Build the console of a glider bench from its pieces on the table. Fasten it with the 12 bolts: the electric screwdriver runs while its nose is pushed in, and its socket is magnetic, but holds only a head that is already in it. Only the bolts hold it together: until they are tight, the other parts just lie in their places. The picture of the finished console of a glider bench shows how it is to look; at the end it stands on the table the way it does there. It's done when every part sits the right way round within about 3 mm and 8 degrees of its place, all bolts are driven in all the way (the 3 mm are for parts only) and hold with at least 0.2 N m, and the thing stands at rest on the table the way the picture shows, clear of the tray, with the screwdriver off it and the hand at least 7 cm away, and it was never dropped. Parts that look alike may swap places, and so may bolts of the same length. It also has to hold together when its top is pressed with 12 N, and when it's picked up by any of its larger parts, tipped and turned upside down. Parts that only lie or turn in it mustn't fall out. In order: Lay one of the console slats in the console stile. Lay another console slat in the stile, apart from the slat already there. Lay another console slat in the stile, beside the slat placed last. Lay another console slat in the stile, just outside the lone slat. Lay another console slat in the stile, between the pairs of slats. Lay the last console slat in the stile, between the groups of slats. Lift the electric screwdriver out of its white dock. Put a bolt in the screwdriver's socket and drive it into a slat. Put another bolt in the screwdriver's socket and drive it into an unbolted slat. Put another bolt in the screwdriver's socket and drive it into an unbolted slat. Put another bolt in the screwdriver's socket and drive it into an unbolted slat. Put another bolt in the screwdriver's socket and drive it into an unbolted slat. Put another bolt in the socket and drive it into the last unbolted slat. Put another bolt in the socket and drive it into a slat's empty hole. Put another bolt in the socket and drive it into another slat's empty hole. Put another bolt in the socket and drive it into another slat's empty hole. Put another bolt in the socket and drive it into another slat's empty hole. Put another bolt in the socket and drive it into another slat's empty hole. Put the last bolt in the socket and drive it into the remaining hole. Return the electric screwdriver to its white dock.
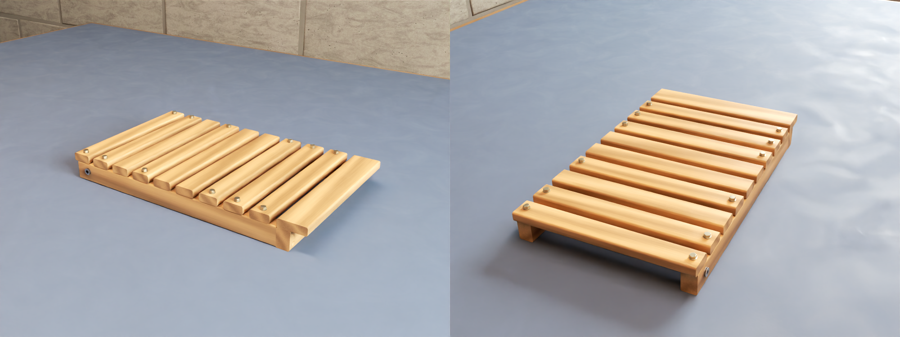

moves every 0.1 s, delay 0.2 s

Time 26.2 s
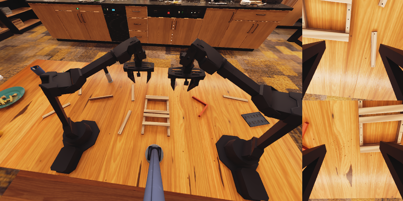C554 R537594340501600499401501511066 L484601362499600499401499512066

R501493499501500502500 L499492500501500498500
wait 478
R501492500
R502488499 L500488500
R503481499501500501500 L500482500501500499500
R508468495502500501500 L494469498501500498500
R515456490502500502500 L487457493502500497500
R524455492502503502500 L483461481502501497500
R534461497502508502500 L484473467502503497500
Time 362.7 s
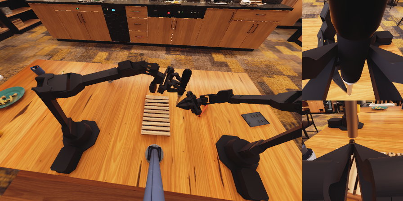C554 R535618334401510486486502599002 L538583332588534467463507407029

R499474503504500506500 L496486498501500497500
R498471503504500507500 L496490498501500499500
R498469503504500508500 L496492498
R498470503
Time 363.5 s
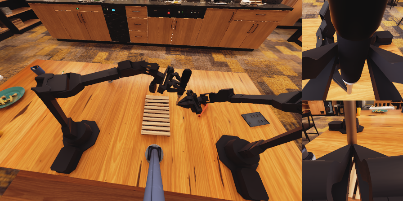C554 R535615334401508486486502599000 L538583332588534468463508407030

R499490501503501502500 L497485497
R499490501
L497485497
hold
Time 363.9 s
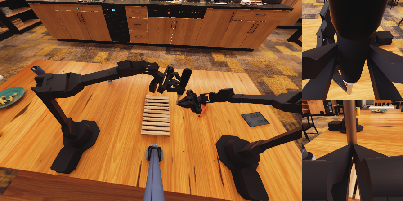C554 R535615335401508486486502599000 L538583332588534468463508407029

hold
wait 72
R499489501502501502515
R499489501502501502512
hold
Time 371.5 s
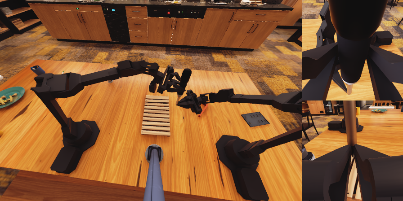C554 R535615334401508486486502599002 L538583332588534468463508407029

hold
R500489500
hold
R502490500502500502500 L498482497
R509492500 L498473498500500496500
R519494501502499501500 L496465501
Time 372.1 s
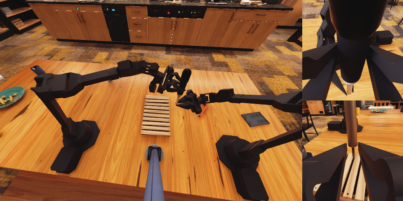C554 R535615335401508487487502599014 L538583332588534468463508407029

R531494503 L485460506501498494500
R540494508506500500500 L472465514501496494500
R544496515515500498500 L459474524502493493500
R546498522526499494500 L450482529501491493500
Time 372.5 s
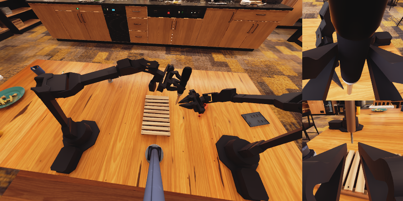C554 R541615335401508486486502599014 L537581332588534468463507407029

R547501527534498490500 L446494531501490494500
R549501531538497487500 L444504528500489495500
R551503532538497485500 L443510523500489495500
R554504531538497483500 L443513519500489495500
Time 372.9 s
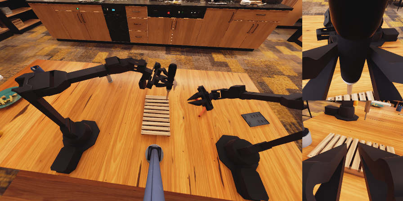C554 R555618342403519488484479596014 L523584342591534475471508405029

R557505530537496481500 L445517515500489496500
R560505529536495480500 L450521513500489497500
R564504528534494478500 L462528510499491497500
R568504526532494477500 L474532508499494498500
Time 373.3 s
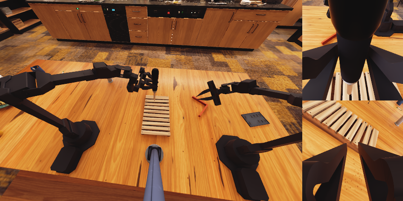C554 R572622351409540496473448581014 L506595349593534485482508402029

R570503524530493476500 L483528505
R572502522528493476500 L489520504498498497500
R572503519525493476500 L493514503
R573504516521492476500 L495507502498499497500
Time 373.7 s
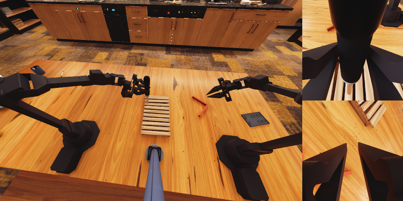C554 R593626359421561505453434558014 L498608352594534491487509401029

R573506512518492476500 L497502502
R574508510515492476500 L498499501
R575510506512492476500 L498497501
R576509504509491477503 L499496501
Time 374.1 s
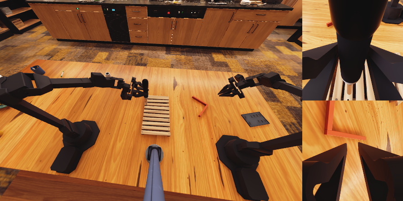C554 R616629362438577513432438539014 L496613352594533491488507401029

R575507500507491477500
R575506497506491478500 L500493501
R573506493505491479500 L501489501501500497500
R573506490503491479500 L501486501502500496500
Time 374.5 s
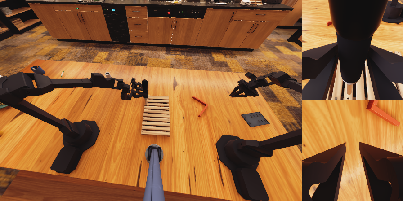C554 R639633362456589515415454526017 L495614352594533491488507401029

R573506487501490480500
R573506484499490480500
R572507481498490481500 L501486501
R571508478497490482500
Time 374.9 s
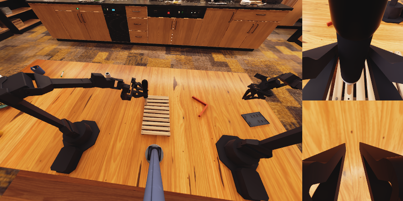C554 R661637358474596513405473514017 L495613352594533491488508401029

R569511476495490483500
R563515474495491485500
R546526476495494489500
R528535480497496493500
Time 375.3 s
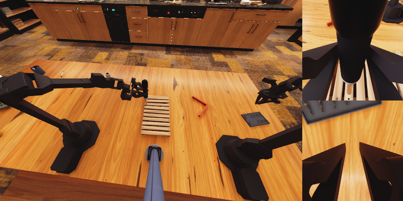C554 R682641350491599506400491504017 L495613352594533491488508401029

R512537484
R504532489
R502523492
R501516494
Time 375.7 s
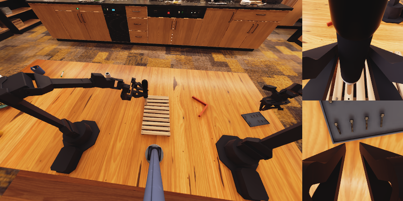C554 R691652343498600501400498499017 L495613352594533491488508401029

R501511496
R501507497
R502504498
hold
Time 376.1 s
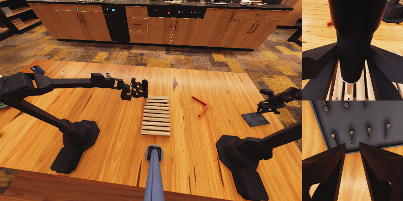C554 R691658341498600501400498499017 L495613352594533491488508401029

R502501499
R501499500
R502496501501500499500
R503493502502500498500
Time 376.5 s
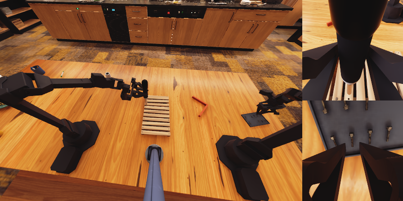C554 R691659341498600501400498499017 L495613352594533491488508401029

R504492503
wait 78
R503493502502500498492
R503497501501500499500 L500491501
R502502499 L498498501500500498500
R502506498500501500500 L497503501499499498500
R502509497 L496505501
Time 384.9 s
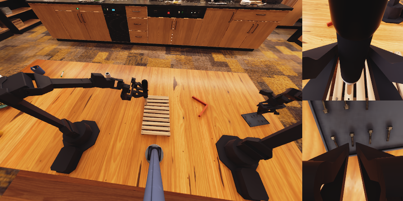C554 R691659341498600502400498499008 L495613352594532491488508401029

R502508497 L497503502
R502505498 L498500502
R502502499501501499500 L499498502
R501501500501501499492 L500497501
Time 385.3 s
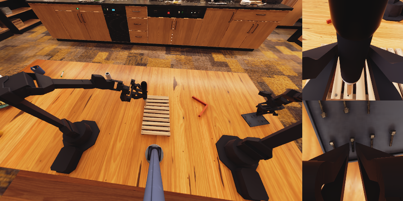C554 R691661340498600501400498500007 L494616352594533491488507401029

R502498501 L500497501
R503494503502500498500 L501498500
R503493503 L501499500
L501497500
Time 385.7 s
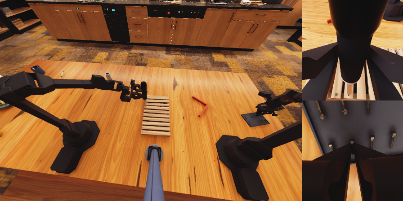C554 R691662340498600501400498500002 L494617353594532492489507401029

hold
hold
R504486504502500497500 L501491500
R505477505503500497500 L502487501501500497500
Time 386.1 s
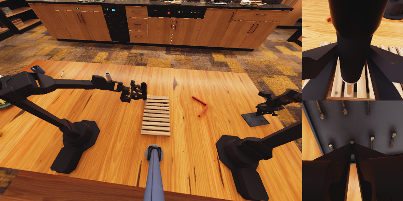C554 R691662340498600501400498500002 L494619353594533491489507401029

R505467505 L502486501
R505459505 L502486501502500497500
R505459505
R504463504
R503473503
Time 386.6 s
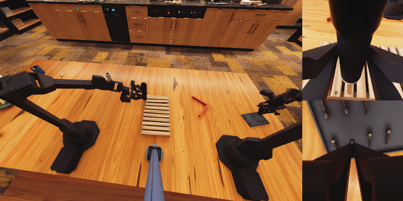C554 R691657340498600501400498500002 L494619353594533491489507401029

R502483502502500498500
R502489502
hold
hold
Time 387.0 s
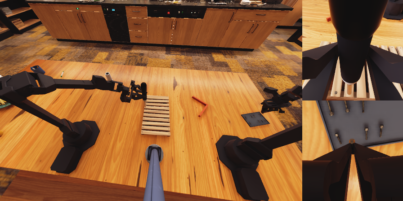C554 R691652340498600501400498500002 L494619353594533491489507401029

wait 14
R503488503
R503479503503500497500
R504468503
R505454504
R503446506
R497444515504503497500
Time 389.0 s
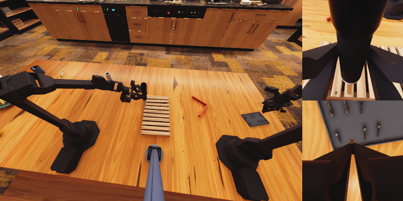C554 R690648340498600501400498500002 L494619353594533491489507401029

R488449528505506498500 L502487501
R475463544505509500500 L501491501501500497500
R464477555506511502500 L500495500500500498500
R457486559506513503500 L500496500
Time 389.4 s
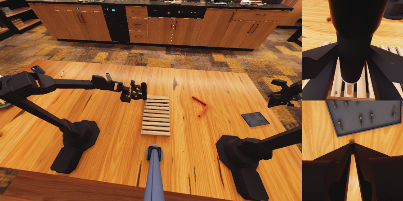C554 R689636344498600503400498505002 L494619353594533491489507401029

R454492559506513503500 L500497501
R452494556505513504500
R450494554505513504500 L501495502
R447494551505514505500 L501497501
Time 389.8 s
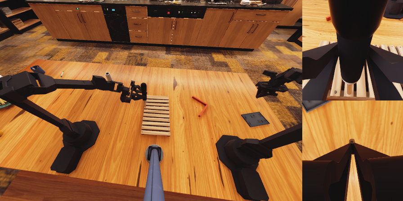C554 R675633361495600508402494520002 L493619352594533491488507401029

R444495549504514505500 L501500500500500500500
R441496545504513506500 L500503500
R438497541503513506500 L499506500501500502500
R435497537503512506500 L499508500
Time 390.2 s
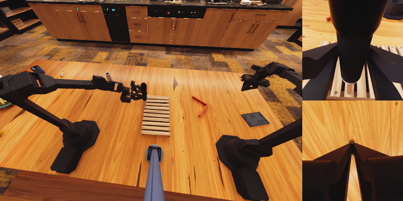C554 R658633376491599511408487536002 L493619353594532491489507401029

R433497534503513507500 L498510500501499503500
R431497531502512507500
R430498528501512508500
R428498524501512508500
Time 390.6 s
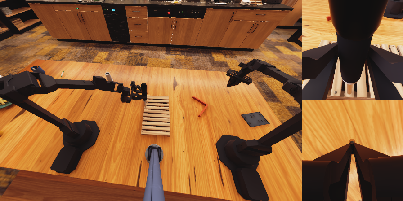C554 R637634386485598513416481550002 L494620353594533492489507401029

R427499520500512508500
R426498515500512508500
R426498510499512508500
R427497505498512508500
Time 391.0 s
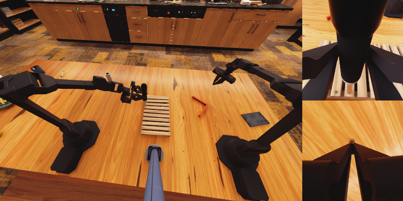C554 R615636392479597514426475563002 L494620352594533492489508401029

R426496502497512508500
R425496499497512508500
R424497496497511509500 L497508501
R423497492496511509500
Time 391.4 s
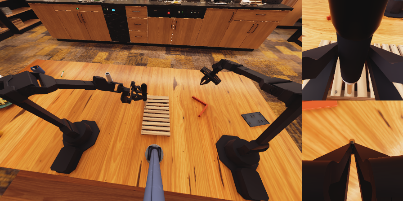C554 R592637393473596512439473574002 L494620352594533492489508401029

R424498489496511508500
R426497486495511508500
R427497483494510508500
R430497479493510508500
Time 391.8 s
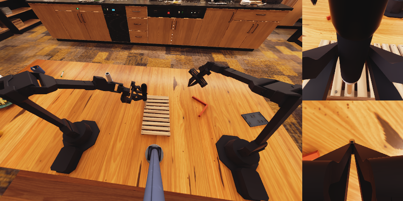C554 R569639389467594509452475584002 L494620352594533492489508401029

R432497476493511507500
R433496473493511507500 L496508502
R434496470492510507500
R435496468492510507500
